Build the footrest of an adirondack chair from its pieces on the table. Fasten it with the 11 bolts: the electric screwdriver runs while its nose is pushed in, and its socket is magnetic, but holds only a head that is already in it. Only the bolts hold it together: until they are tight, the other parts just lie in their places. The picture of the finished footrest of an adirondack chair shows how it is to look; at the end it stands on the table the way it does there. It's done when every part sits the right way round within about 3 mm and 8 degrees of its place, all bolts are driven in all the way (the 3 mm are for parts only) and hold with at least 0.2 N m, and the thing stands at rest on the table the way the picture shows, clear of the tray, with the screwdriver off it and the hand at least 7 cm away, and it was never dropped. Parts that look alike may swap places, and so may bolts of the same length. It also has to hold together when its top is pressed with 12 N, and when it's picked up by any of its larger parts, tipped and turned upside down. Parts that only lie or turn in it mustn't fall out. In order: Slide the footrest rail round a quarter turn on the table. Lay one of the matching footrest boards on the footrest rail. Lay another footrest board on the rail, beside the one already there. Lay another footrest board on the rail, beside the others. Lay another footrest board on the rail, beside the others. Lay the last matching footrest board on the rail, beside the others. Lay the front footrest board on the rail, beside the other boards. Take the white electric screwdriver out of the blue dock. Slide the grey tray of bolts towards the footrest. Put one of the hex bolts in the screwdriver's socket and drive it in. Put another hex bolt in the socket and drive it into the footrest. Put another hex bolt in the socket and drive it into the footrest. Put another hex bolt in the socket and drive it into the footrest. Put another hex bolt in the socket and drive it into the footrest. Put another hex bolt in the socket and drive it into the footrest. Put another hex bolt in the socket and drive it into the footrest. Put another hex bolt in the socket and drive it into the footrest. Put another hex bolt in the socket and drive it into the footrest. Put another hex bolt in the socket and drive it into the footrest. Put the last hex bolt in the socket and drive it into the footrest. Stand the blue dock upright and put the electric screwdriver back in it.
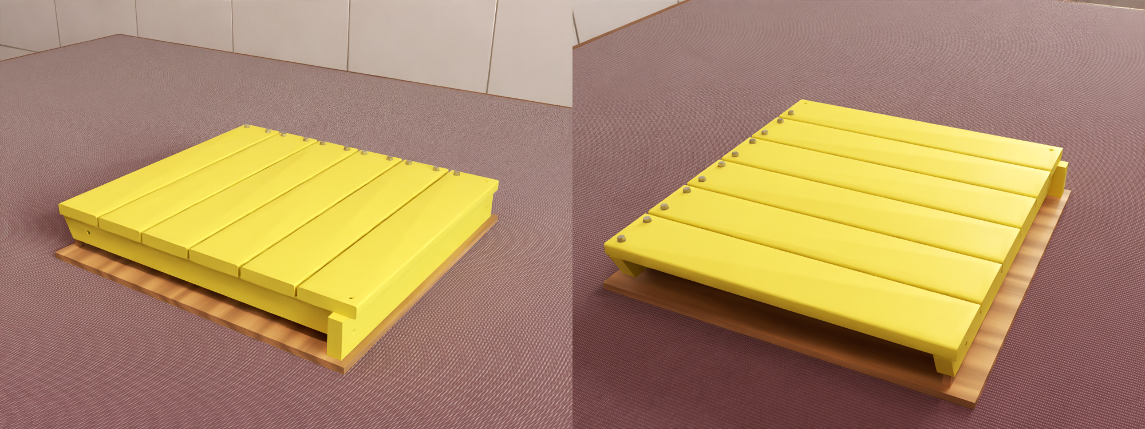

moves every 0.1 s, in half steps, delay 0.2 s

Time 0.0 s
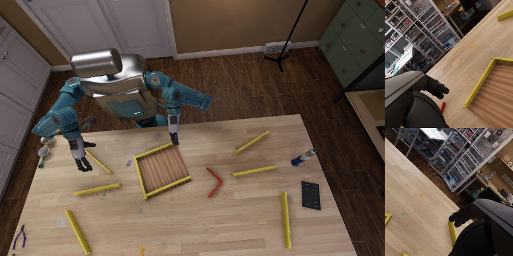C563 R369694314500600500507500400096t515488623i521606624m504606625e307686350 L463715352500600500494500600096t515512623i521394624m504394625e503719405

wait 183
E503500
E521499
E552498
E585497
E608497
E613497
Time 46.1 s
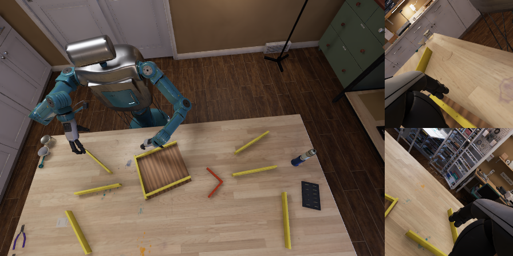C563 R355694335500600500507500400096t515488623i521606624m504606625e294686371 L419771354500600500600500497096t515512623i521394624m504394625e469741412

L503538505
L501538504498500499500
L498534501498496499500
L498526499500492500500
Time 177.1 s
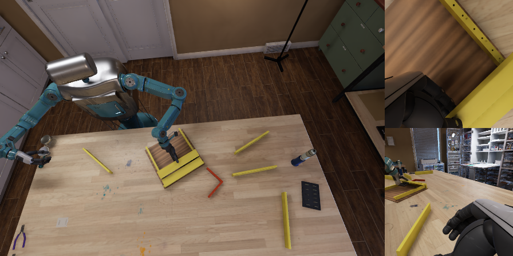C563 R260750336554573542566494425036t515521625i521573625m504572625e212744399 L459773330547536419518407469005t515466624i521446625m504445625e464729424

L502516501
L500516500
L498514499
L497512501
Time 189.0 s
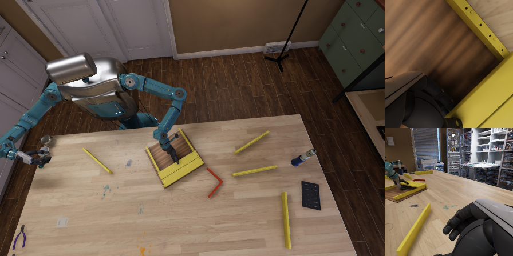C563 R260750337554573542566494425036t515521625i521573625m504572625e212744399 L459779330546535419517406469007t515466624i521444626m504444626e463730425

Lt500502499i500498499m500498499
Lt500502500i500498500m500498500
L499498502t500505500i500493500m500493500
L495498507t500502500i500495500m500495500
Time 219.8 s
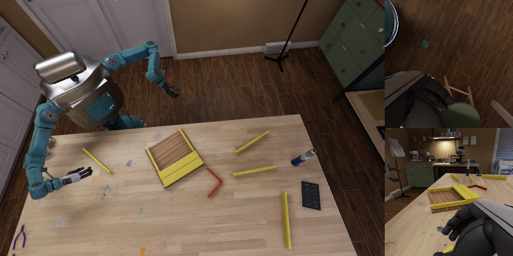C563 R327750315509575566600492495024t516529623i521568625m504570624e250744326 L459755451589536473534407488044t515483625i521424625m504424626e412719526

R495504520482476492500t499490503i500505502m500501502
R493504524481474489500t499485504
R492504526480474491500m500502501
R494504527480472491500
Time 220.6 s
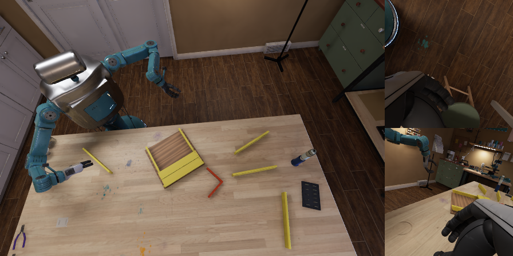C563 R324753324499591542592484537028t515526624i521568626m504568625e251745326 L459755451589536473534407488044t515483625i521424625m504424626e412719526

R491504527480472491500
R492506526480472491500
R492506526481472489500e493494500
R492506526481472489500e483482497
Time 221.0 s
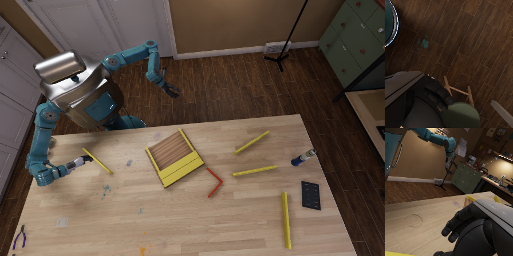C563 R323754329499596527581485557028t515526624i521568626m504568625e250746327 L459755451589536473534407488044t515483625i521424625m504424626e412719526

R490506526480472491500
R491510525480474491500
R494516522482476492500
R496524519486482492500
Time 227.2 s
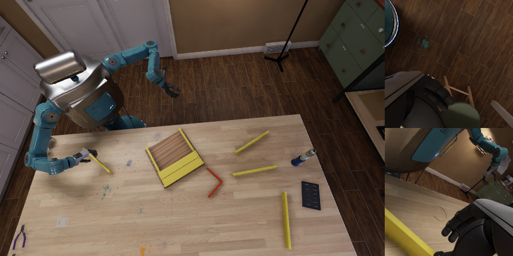C563 R320767337505600507560492580028t515526624i521568626m504568625e245749332 L459755451589536473534407488044t515483625i521424625m504424626e412719526

R501534503
R502538504
R502538504
R502532501
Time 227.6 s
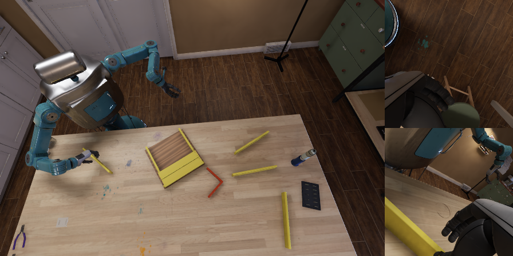C563 R321774337505600506559492581028t515526624i521568626m504568625e244751334 L459755451589536473534407488044t515483625i521424625m504424626e412719526

R502526501
R502518501
R501512503
hold
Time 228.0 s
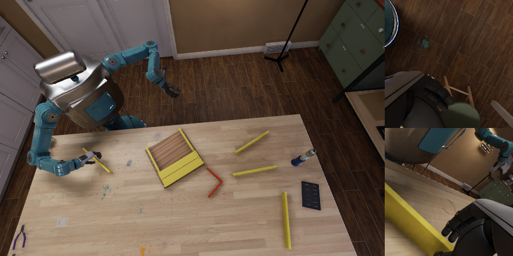C563 R321780338505600506559492580028t515526624i521568626m504568625e244753336 L459755451589536473534407488044t515483625i521424625m504424626e412719526

hold
Rt500501500i500497500m500499500
Rt500505500i500494500m500495500
Ri500493499
Rt500505500i500493499m500495500
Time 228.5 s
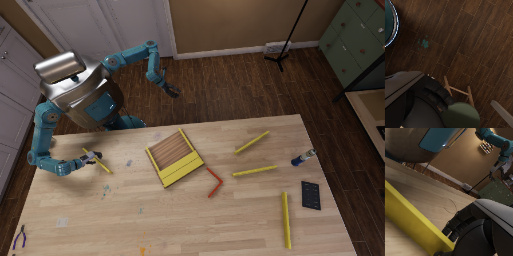C563 R321780338505600506559492580026t515526624i521567626m504568625e244754336 L459755451589536473534407488044t515483625i521424625m504424626e412719526

Rt500504500i500494500m500495500
Rt500504500m500495500
Rt500504500i500495500m500495500
Rt500504500i500494500m500495500
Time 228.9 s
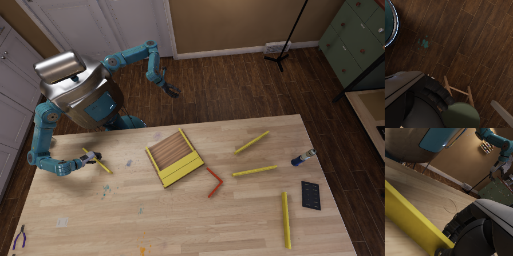C563 R321780338505600506559492580011t515533624i521558626m504560625e244754336 L459755451589536473534407488044t515483625i521424625m504424626e412719526

Rt500499500i500499500m500495500
Rm500495500
Rt500508498i500495498m500499499
Rt501516496i499490497m500498498
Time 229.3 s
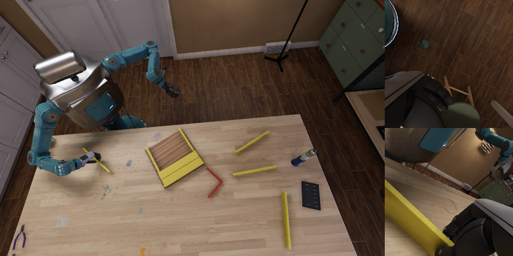C563 R321780338505600506559492580009t515532625i521556626m504555626e244754336 L459755451589536473534407488044t515483625i521424625m504424626e412719526

Rt502522493i499487495m500496497
Ri499486495
Rt502519493i499486494m501494497
hold
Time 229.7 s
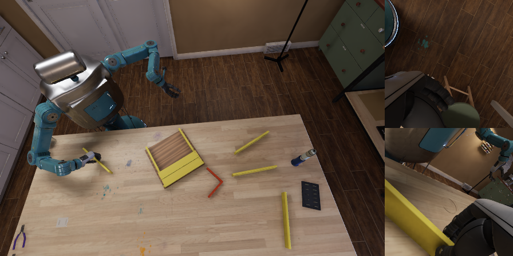C563 R321780338505600506559492580005t515535625i522555626m504556625e244754336 L459755451589536473534407488044t515483625i521424625m504424626e412719526

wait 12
Rt502519493
hold
hold
R500494500
R500488500
R503476499
R503464499
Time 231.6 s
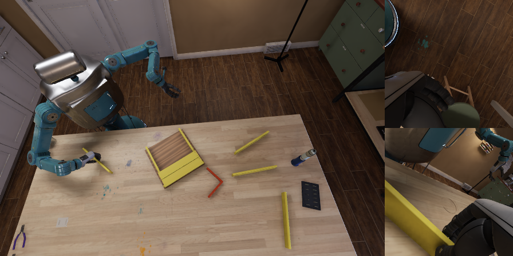C563 R321780338505600506559492580005t515535624i522554626m505556625e244753336 L459755451589536473534407488044t515483625i521424625m504424626e412719526

R501452498t503519493
R500446500
R500448500
R500456500
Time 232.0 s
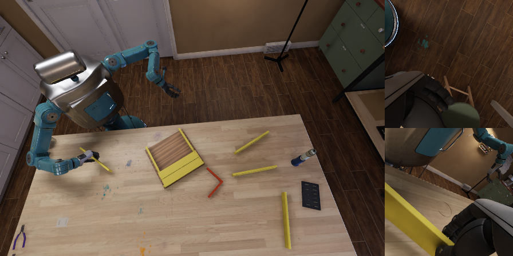C563 R321772338505600506559492580005t516534625i522554626m505556625e245750332 L459755451589536473534407488044t515483625i521424625m504424626e412719526

R500470500
R500480500
R500488500
hold
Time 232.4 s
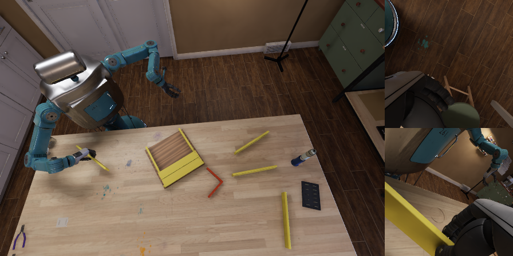C563 R321764338505600506559492580005t516534624i522554626m505556625e246747330 L459755451589536473534407488044t515483625i521424625m504424626e412719526

hold
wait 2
Ri498486494
hold
hold
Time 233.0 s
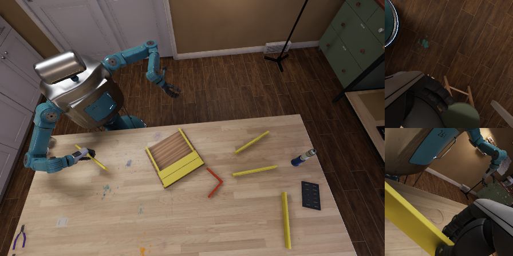C563 R321763338505600506559492580005t516534624i522554626m505556625e246747330 L459755451589536473534407488044t515483625i521424625m504424626e412719526

hold
Rt503519493i497486494
hold
hold
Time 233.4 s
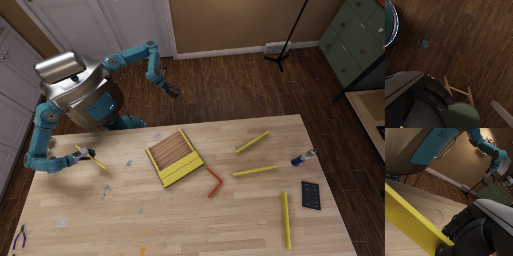C563 R321763338505600506559492580005t516534624i522554626m505556625e246747330 L459755451589536473534407488044t515483625i521424625m504424626e412719526

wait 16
Rm500495498
hold
hold
hold
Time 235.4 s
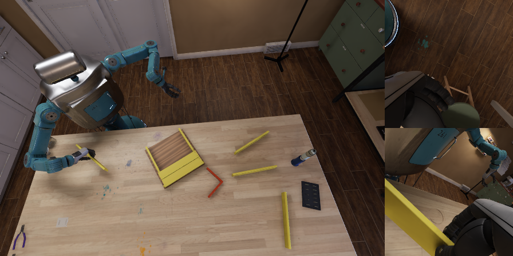C563 R321763338505600506559492580005t516535624i521554626m505555625e246747330 L459755451589536473534407488044t515483625i521424625m504424626e412719526

hold
hold
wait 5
B501507495
B503518487
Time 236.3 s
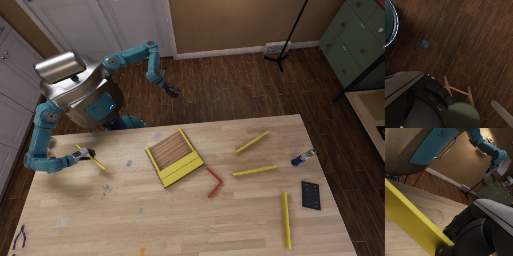C563 R321763338505600506559492580005t516535624i521554626m505555625e246747330 L459755451589536473534407488044t515483625i521424625m504424626e412719526

B506530478
B509541470
B511551464
B512557459
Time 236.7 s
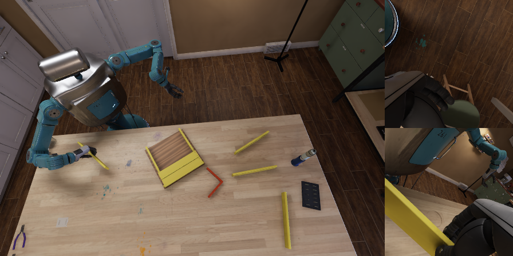C563 R323763344506600506564492577005t516535624i521554626m505555625e248747340 L467755448588536468533407486044t515483625i521424625m504424626e426719526

R502498501499500502500 B512560456
B513561456
B513560457
B512556460
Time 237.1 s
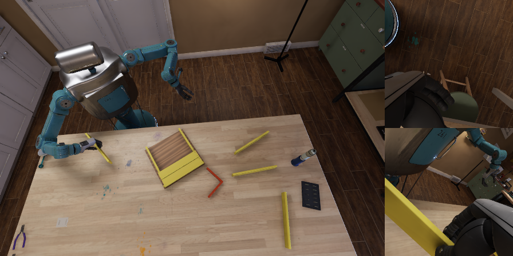C563 R330763357506600505573492568005t516535624i521554626m505555625e256747363 L487755442583536456531407482044t515483625i521424625m504424626e455719525

B510548464
B508539471
B506528479
B503516488
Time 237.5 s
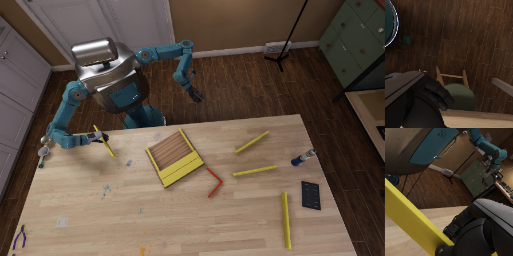C563 R338763367506600504580493559005t516535624i521554626m505555625e264747381 L503755434577536448529407478044t515483625i521424625m504424626e480719520

hold
hold
hold
hold
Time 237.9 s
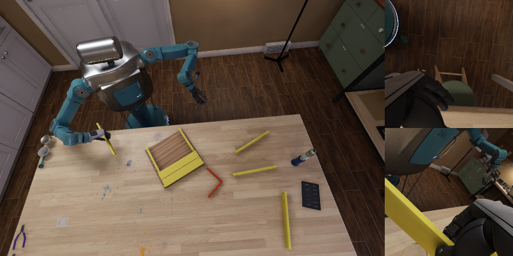C563 R339763369506600504581493558005t516535624i521554626m505555625e265747385 L505755432576536446528407478044t515483625i521424625m504424626e485719519

hold
hold
hold
hold
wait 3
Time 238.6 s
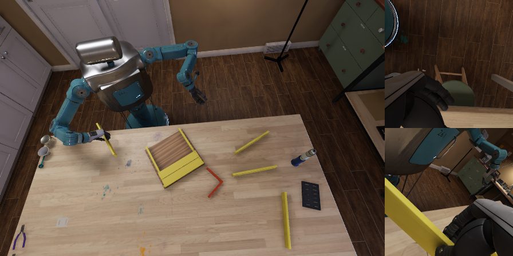C563 R339763369506600504581493558005t516535624i521554626m505555625e265747385 L505755432576536446528407478044t515483625i521424625m504424626e485719519

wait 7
Rt502519493
hold
hold
hold
hold
hold
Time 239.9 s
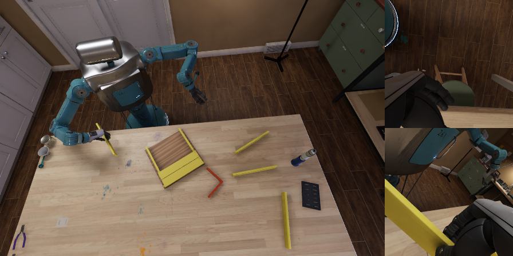C563 R339763369506600504581493558005t515535624i521554626m505556625e265747385 L505755432576536446528407478044t515483625i521424625m504424626e485719519

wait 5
Rm500494497
hold
hold
Rm500495497
hold
hold
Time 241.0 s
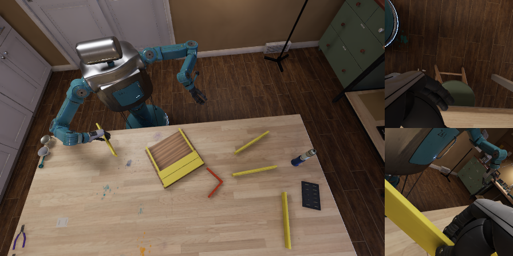C563 R339763369506600504581493558005t515535624i521554626m505555625e265747385 L505755432576536446528407478044t515483625i521424625m504424626e485719519

Rt503518493
hold
hold
hold
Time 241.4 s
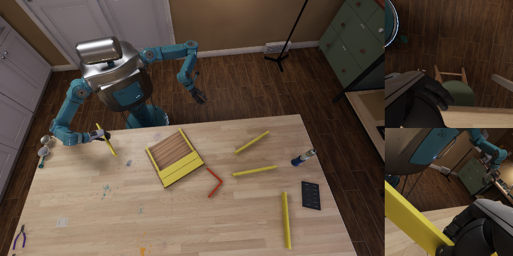C563 R339763369506600504581493558005t515534624i521554626m504556625e265747385 L505755432576536446528407478044t515483625i521424625m504424626e485719519

hold
hold
Rt503518494
hold
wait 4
